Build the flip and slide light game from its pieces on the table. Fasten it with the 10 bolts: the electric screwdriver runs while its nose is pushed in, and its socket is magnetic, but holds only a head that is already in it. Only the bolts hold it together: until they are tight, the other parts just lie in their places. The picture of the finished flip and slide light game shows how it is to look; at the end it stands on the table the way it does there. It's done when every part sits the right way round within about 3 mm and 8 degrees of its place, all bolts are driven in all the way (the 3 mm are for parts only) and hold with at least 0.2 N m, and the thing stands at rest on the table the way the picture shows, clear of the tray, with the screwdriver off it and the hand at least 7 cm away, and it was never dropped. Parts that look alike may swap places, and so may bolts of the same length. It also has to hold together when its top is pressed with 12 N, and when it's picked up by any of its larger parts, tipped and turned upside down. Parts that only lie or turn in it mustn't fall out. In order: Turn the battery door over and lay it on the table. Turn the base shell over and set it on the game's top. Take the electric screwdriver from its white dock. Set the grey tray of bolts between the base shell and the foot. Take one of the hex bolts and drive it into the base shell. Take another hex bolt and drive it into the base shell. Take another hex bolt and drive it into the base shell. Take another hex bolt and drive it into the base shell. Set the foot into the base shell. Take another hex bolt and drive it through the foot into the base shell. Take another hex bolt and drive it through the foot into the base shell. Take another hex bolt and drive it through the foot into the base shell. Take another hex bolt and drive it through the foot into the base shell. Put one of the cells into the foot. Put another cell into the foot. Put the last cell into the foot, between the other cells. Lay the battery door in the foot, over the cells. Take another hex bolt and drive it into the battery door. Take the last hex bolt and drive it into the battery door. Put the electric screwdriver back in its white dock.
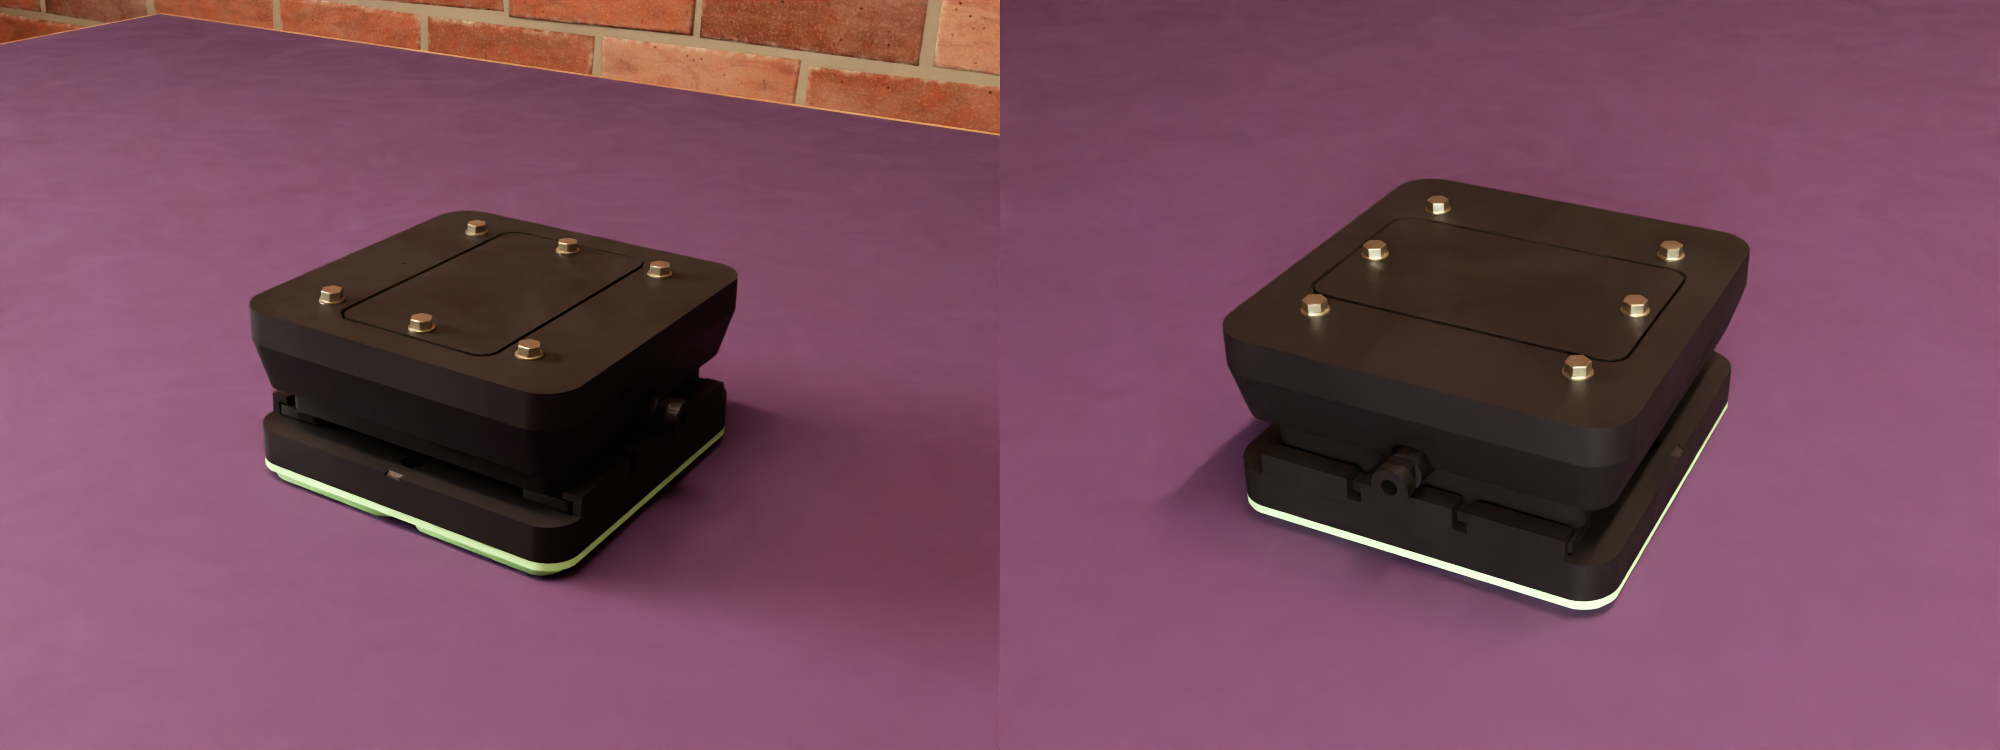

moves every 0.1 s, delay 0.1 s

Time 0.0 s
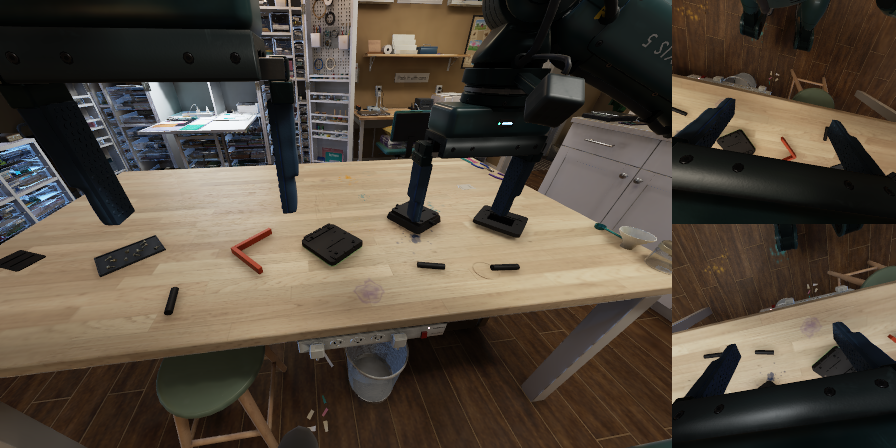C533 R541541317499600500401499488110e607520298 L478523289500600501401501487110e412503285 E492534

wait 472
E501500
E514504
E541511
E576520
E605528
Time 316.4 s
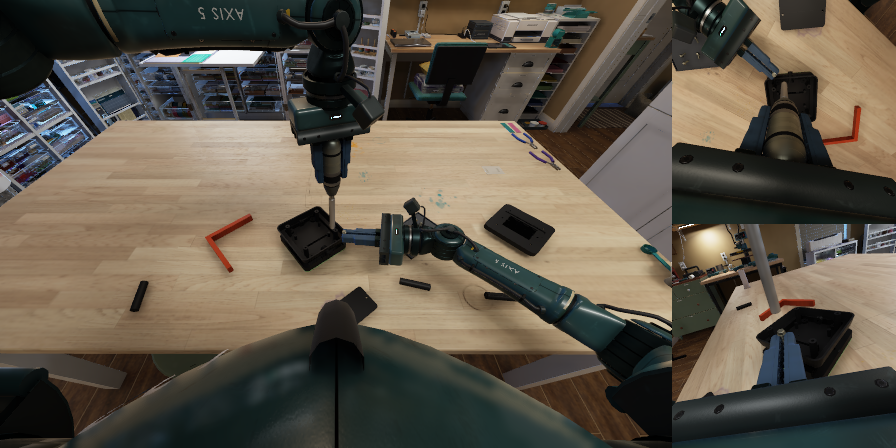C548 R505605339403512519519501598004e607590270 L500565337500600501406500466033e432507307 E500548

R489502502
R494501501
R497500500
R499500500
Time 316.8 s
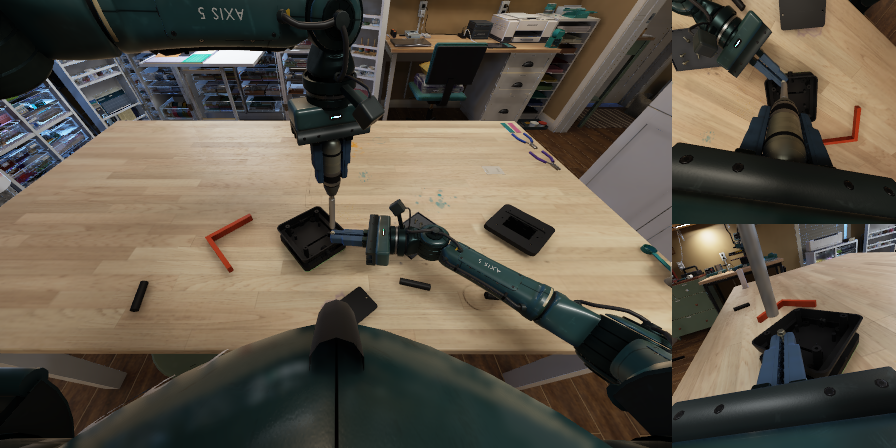C548 R500607340403512519519501598004e603591272 L500565337500600501406500466033e432507307 E500548

hold
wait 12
L500501500
L499504501
L499507502
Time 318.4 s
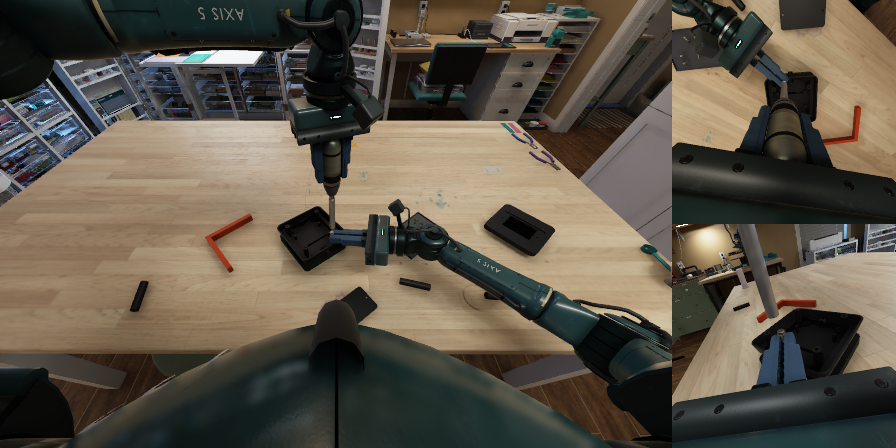C548 R500607340403512519519501598004e603591273 L500566337500600501406500466033e432507307 E500548

L499508502
L499509502
L499508501
L499506500
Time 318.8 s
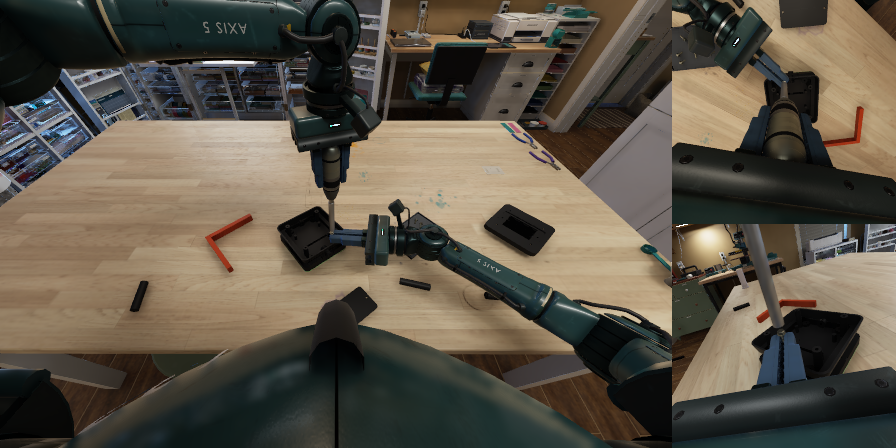C548 R500607340403512519519501598004e603591273 L500569338500600501406500466033e432509308 E500548

L500504499
L500505500
L500505500
R500497500500500501509 L500505500
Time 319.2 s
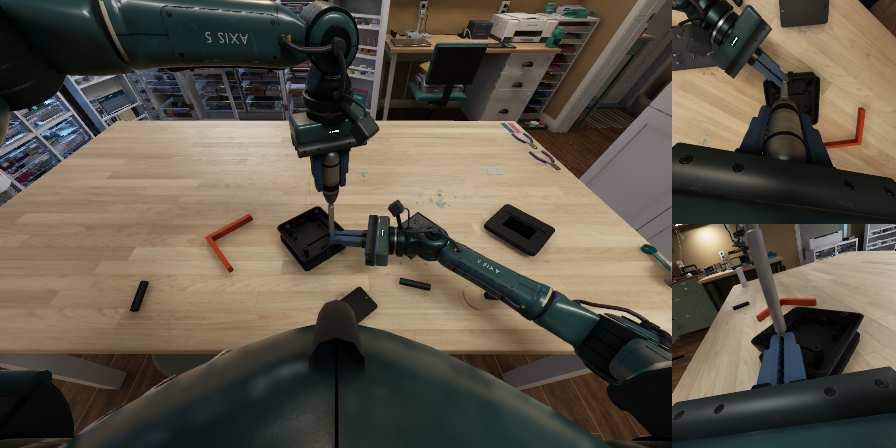C548 R500607340403513519519501598004e603591273 L500571338500600501406501466033e432510308 E500548

L500504500
hold
hold
hold
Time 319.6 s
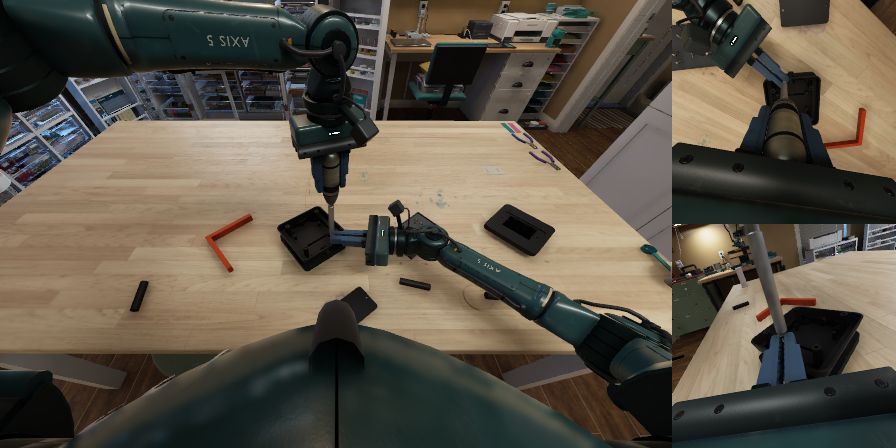C548 R500607340403513519520501598004e603591273 L500572338500600501406501466033e432510308 E500548

hold
hold
hold
hold
